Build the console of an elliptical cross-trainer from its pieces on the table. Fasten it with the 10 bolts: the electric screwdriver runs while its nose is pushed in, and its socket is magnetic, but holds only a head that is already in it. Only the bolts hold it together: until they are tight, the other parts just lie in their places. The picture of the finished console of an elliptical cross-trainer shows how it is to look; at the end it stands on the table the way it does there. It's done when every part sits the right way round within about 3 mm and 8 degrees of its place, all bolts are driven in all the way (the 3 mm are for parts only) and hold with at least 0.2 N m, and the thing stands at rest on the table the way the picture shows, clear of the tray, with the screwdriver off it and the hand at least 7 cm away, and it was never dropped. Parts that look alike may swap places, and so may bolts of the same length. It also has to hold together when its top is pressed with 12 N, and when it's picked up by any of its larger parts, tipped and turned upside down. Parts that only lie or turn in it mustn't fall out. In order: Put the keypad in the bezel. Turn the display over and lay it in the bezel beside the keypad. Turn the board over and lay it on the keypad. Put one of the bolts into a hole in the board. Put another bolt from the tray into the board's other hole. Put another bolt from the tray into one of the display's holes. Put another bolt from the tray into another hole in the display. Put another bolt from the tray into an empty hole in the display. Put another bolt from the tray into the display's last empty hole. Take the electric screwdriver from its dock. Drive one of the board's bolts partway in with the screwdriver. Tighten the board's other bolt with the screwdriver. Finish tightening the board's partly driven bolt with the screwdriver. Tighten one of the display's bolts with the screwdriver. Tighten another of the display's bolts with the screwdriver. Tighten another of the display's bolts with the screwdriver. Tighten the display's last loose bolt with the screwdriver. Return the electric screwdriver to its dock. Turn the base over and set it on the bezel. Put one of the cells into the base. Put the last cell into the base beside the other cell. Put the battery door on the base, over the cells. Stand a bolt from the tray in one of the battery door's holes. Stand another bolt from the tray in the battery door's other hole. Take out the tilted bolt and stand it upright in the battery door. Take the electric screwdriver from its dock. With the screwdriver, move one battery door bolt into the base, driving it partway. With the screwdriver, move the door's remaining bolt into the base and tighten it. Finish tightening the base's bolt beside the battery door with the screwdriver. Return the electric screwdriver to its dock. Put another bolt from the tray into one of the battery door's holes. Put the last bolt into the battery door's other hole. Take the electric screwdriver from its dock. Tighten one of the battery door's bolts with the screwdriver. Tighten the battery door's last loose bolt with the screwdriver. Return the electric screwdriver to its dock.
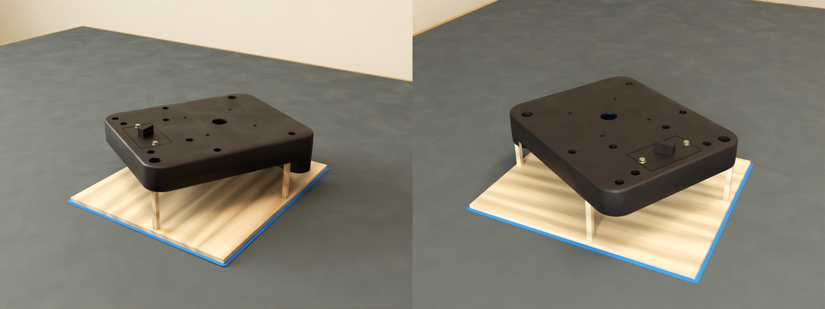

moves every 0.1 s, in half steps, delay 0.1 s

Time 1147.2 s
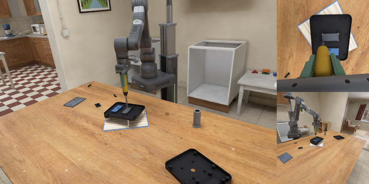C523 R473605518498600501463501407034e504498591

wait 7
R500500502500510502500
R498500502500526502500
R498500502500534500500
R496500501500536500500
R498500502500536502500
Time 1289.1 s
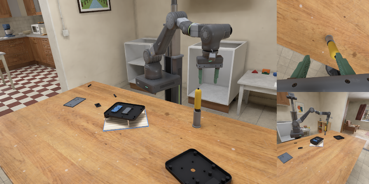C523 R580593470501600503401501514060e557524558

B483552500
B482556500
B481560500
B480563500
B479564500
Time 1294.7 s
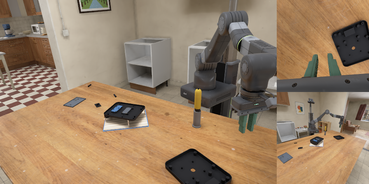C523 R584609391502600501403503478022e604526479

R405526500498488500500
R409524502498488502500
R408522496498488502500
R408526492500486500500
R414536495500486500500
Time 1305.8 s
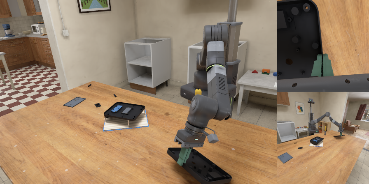C523 R530638390462589476423455455001e585536474

R524458518483500530500
R524458518481500530500
R528460518481500530500
R531464521481498530500
R533466521481498530500
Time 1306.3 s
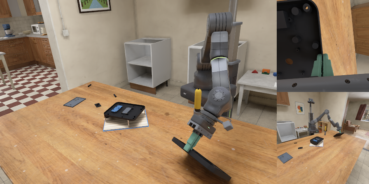C523 R537627395438569463441427465001e590526480

R535468524481500531500
R537472524481500531500
R537476524481500530500
R539478524483500530500
R542482527483500530500
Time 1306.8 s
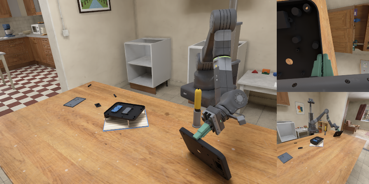C523 R546620401421540453465408480001e595523481

R544484529481500531500
R544488531481500531500
R542492529481500530500
R540496526481500530500
R542498527481500530500
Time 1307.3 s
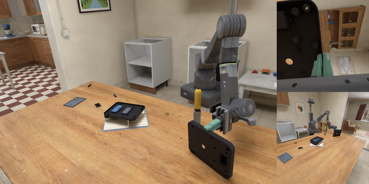C523 R558616408414507449494400496001e602530475

R542502527483500530500
R537504524486500524500
R528506518489500519500
R518504513492500513500
R511502508495502507500
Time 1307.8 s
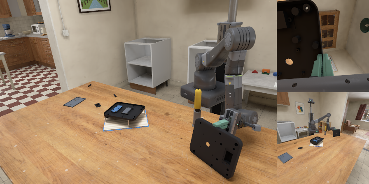C523 R569617414416479450518402511001e609543468

hold
R500500502500500500500
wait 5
R500500502500500500540
R500500502500500500540
R500500502500500500540
R498500502500500500540
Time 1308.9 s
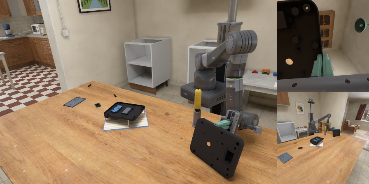C523 R570618415417475451522403513001e610546466

R500498502500500500540
R500498502500500500539
hold
hold
hold
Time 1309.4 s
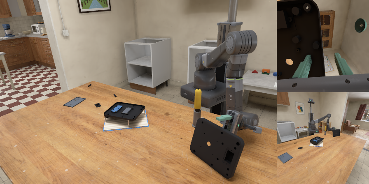C523 R570618415417475451522403512065e610546466

hold
hold
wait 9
R503486507503500494500
R510462512508500485500
R520458515512500477500
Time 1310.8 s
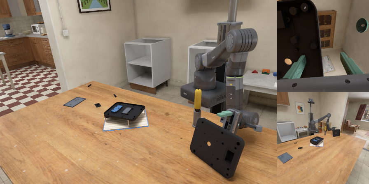C523 R570616416416479450519402510080e610544467

R528478516516500472500
R531502519519500469500
R533518521519500469500
R531530521519500469500
R529536521519500467500
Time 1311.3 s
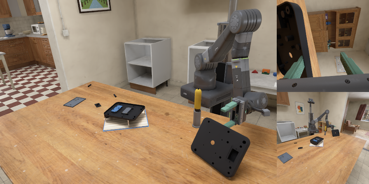C523 R579615420415511449491401494080e618525480

R529538521519500467500
R527542520519500469500
R524546518519502469500
R520550515519502467500
R518550513519500467500
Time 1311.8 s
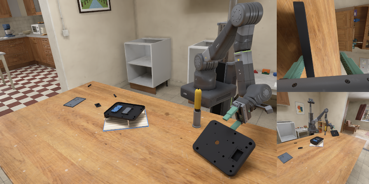C523 R586627425423545455461411477080e622519486

R515550510519500467500
R513552508519500467500
R511554508519500469500
R509554505519500469500
R507552505519500467500
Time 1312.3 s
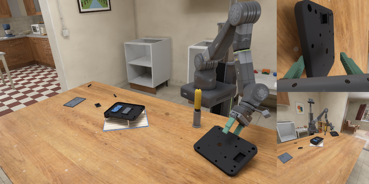C523 R590642427442574466436433462080e620518487

R505546505519500469500
R504538503517500470500
R502530502514500474500
R503522505511500481500
R503514505508500489500
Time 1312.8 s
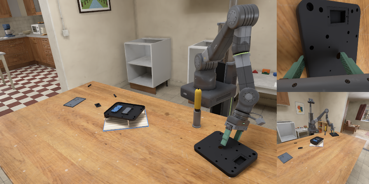C523 R592653428466591479421460454080e617520484

R504506503503500494500
R504500503
R503498505
R503498505
R503498505
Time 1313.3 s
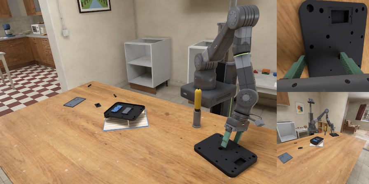C523 R593655428469593481420464453080e617521483

R505498505
R505498505
R507496507
R509496507
R507496505
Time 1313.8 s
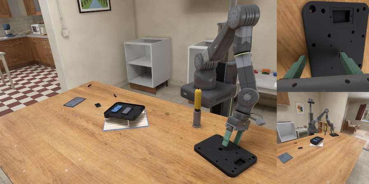C523 R595654429469593481420464453080e618520484

R503498505
hold
hold
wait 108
R502494502
R503486505
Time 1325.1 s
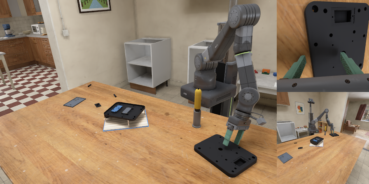C523 R595654430469593481420464453080e618520484

R507482507
R507480507
R507480507
R507482507
R507484505498506500500
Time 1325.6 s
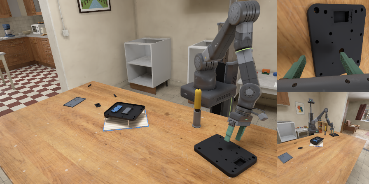C523 R597649431469593481420464453080e619517488

R506488503496516497460
R504488499495526495460
R503486492495532495460
R501482482493534495500
R500480474493534493460
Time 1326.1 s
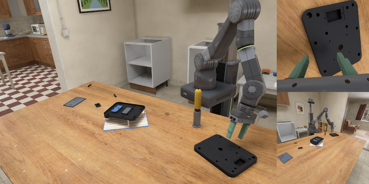C523 R599646430468593483411465472055e621515490

R498482471493536493500
R498486475493536493500
R497488477495534493500
R498490475495534493500
R498492473495534491500
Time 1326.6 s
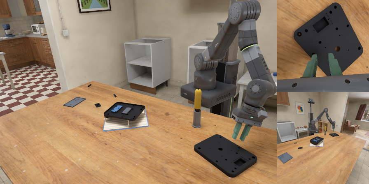C523 R599642422470595489405471506025e620516488

R496494475495534491500
R494496473495534491500
R496498471496534489500
R497500467496534489500
R497502465496534489500
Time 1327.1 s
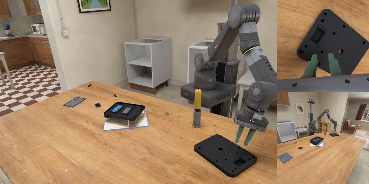C523 R598641414476597494410481539025e618520484

R497506467496534487500
R498508471496534487500
R498508473498534488500
R496510473498532486500
R496510475498532486500
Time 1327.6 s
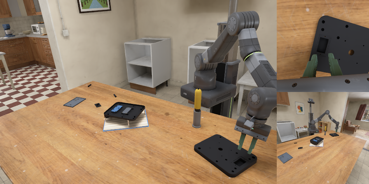C523 R597643405487599498426492567025e615527478

R497510479498532486500
R499510480498528486500
R498510484500524488500
R500508488499516492500
R501506494499510494500
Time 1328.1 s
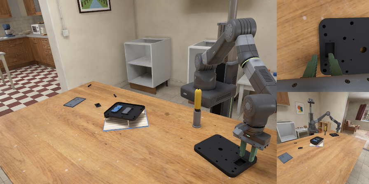C523 R597647399499600499446500584025e610534473

R500502498
R500498500500502500500
R502498502
hold
hold
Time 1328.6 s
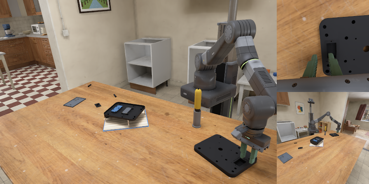C523 R597647398500600499449501586025e610535472

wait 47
R500502502
R496518501
R493534503500502500500
R495538505
R499534504500502500500
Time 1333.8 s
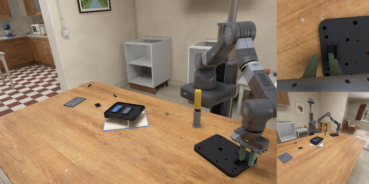C523 R596652398500600499449501586025e609537471

R500524502
R500516502
R500508502
hold
hold
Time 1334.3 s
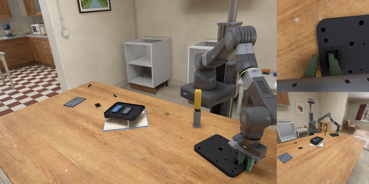C523 R596658398500600499450501587025e609541469

R502496502498500500474
hold
R500498502
hold
hold
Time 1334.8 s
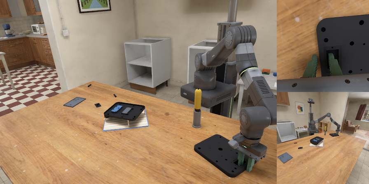C523 R596658398501600499450502587017e609541469

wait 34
R500494502
R500488502
R497478504
R495466505502496502500
R485450516502494502500
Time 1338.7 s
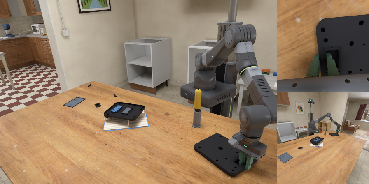C523 R596656398501600498450502587016e609539470

R471430532502492500500
R457416542500492500500
R455410540500492500500
R447418540502490500500
R435432543502488500500
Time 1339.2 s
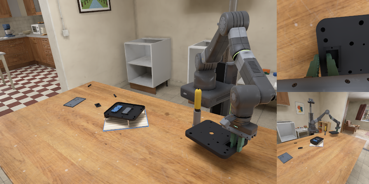C523 R587637406500600498444502583016e604524480

R420446544502490500500
R412458545502490500500
R408470545502490500500
R405478542502490502500
R405484540500490502500
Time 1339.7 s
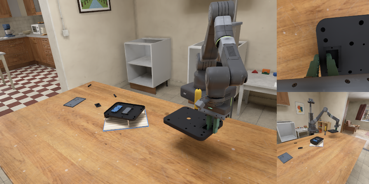C523 R564623417501600499435502576016e593515490

R407484538500490500500
R408486543502490500500
R410488549502490502500
R414488558500490502500
R423486569500490502500
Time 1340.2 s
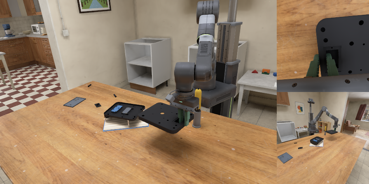C523 R538620428501600499428501569016e580513495

R435488579502490500500
R446490587502490500500
R453494592500490502500
R457494593500490502500
R460496591502492500500
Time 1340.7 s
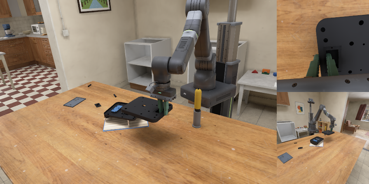C523 R520618450501600498421502561016e572507507

R462498591502492500500
R461498593502490502500
R457498595502490502500
R453506594502490500500
R453520594502490500500
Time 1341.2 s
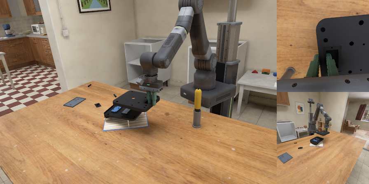C523 R508618476501600498416501554016e567502519

R453538584500490500500
R455556568500490502500
R462564553502492502500
R470560538502494502500
R480548523502494502500
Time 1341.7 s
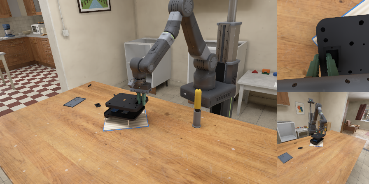C523 R495630496501600499411502545016e555506523

R490530513
R497512506500498500500
R502502502
R502500500500500502500
R502498500
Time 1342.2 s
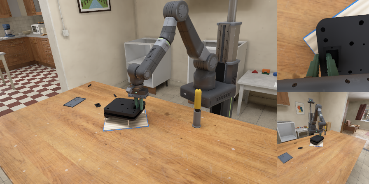C523 R492638500501600499409502542016e549510522

hold
hold
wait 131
R498504502
R492512501
R494514501
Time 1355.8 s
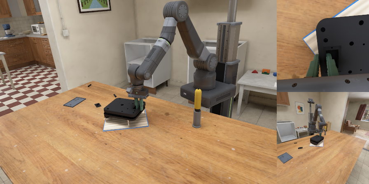C523 R492639500501600499409501542016e549511522

R498512502
hold
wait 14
R502498502
hold
R502498502
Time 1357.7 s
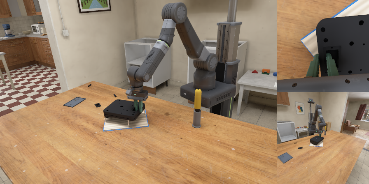C523 R491642500501600499409501543016e547512521

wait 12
R500500502
R500502500
R500504500
hold
hold
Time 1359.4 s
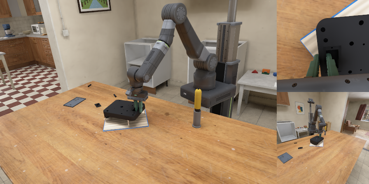C523 R491642500501600499410501543016e547513521

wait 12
R502500500
R502498502
hold
R502500502
R502502502
hold
hold
hold
hold
hold
hold
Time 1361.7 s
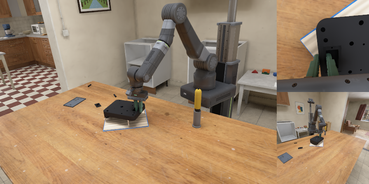C523 R491642500501600499410501543016e547513521

hold
hold
hold
hold
hold
hold
R502502500500500500515
R502502500500500500508
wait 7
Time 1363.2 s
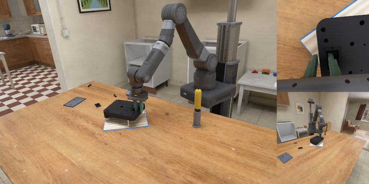C523 R491643500501600499409501543024e547513520

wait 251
R502498502
R502490500
R502482500498498502504
R500474502498496502500
R494470513500492500500
R479466541500486500500
